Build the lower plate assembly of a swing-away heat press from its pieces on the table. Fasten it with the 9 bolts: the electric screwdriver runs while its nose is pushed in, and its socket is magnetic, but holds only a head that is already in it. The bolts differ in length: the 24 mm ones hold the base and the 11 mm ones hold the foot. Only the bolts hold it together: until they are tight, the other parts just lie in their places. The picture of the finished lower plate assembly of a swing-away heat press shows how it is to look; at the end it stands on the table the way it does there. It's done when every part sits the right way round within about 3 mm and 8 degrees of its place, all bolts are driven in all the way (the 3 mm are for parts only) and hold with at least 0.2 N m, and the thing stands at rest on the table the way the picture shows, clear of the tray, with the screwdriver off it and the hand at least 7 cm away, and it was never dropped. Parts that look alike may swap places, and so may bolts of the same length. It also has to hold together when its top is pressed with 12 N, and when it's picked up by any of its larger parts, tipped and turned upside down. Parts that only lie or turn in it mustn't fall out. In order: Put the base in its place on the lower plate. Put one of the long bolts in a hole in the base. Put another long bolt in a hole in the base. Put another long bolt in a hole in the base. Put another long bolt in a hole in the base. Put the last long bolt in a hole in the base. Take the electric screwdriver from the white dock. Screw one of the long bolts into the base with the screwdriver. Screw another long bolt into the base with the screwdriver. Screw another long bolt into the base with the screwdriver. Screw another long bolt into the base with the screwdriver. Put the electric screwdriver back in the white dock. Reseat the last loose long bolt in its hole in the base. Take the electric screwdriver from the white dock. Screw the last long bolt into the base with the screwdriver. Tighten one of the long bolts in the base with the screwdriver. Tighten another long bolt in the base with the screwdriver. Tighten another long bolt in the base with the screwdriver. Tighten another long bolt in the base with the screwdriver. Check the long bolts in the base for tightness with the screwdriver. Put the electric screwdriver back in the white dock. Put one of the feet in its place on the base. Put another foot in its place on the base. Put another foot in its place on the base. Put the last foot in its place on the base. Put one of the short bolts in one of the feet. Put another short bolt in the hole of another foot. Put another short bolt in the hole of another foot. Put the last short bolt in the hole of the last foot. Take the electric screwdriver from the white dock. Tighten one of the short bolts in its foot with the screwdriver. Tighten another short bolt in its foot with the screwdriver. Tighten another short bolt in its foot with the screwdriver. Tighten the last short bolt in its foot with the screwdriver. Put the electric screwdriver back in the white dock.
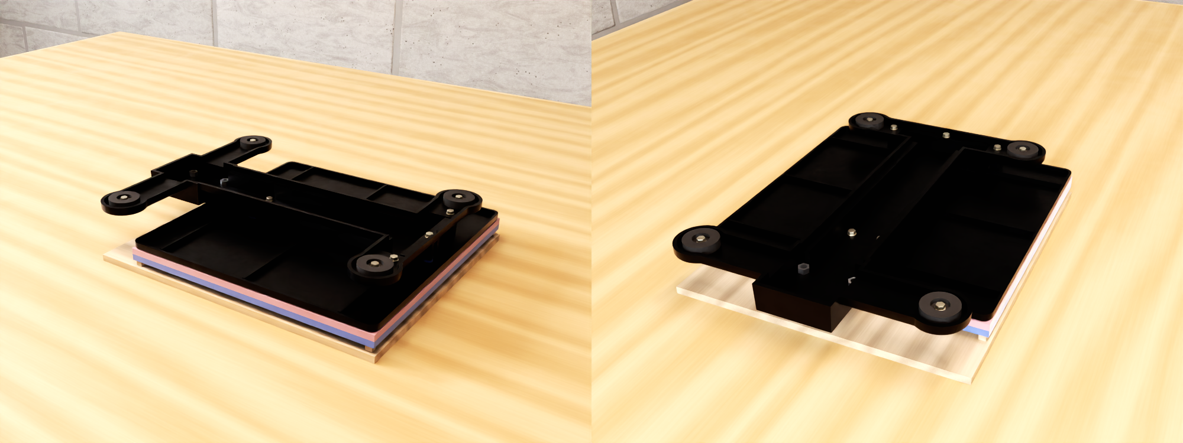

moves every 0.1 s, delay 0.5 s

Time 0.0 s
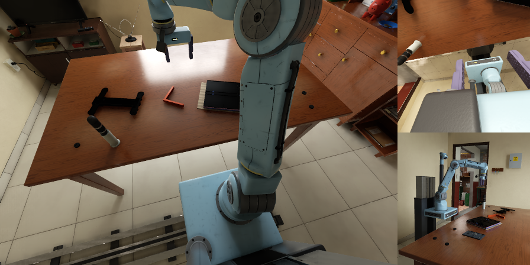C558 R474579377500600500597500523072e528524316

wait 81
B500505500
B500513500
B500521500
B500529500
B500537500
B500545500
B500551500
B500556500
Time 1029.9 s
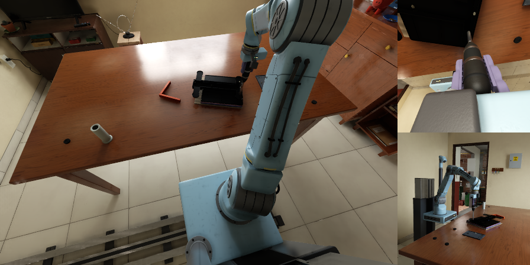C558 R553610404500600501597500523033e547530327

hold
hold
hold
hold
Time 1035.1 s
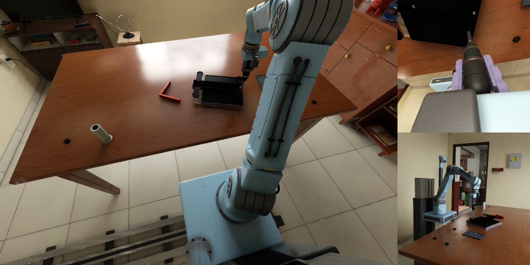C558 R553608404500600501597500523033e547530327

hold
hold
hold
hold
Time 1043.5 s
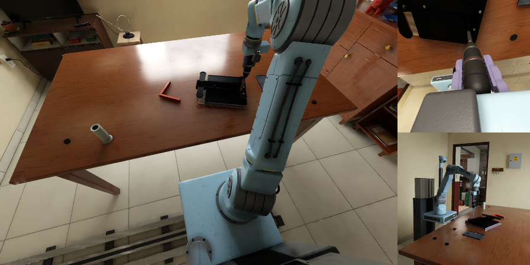C558 R553603404500600501597500523033e547529325

hold
hold
hold
hold
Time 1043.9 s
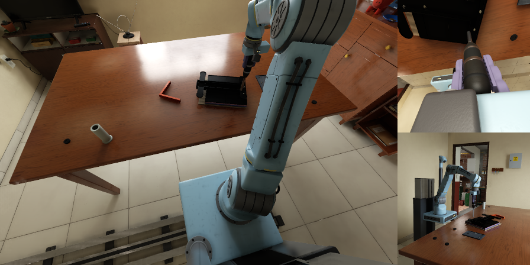C558 R553603404500600501597500523033e547529325

hold
hold
hold
hold
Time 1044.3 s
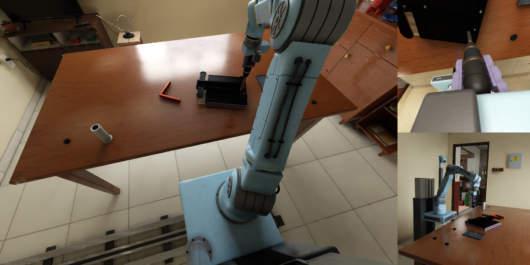C558 R553603404500600501597500523033e547529325

hold
hold
hold
hold
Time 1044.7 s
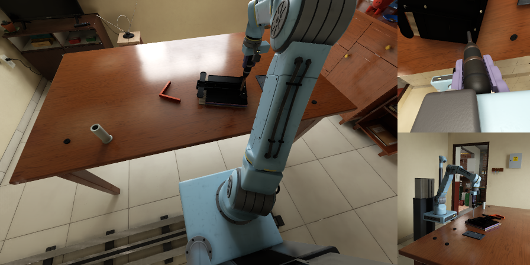C558 R553603404500600501597500523033e547529325

hold
hold
hold
hold
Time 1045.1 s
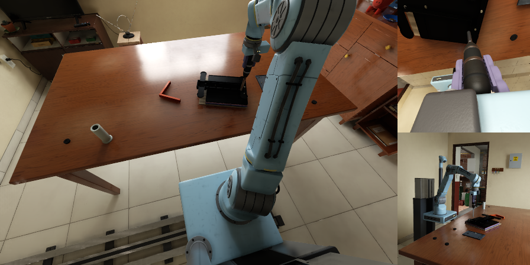C558 R553603404500600501597500523033e547529325

hold
hold
hold
hold
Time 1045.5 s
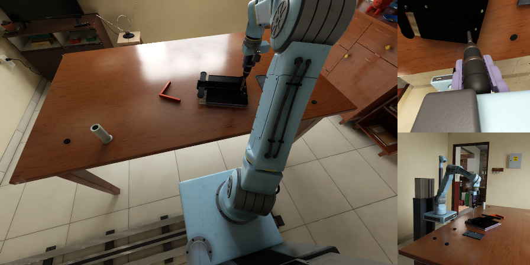C558 R553603404500600501597500523033e547529325

hold
hold
hold
hold
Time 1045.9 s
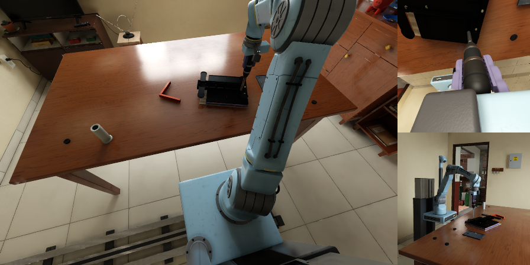C558 R553603404500600501597500523033e547529325

hold
hold
hold
hold
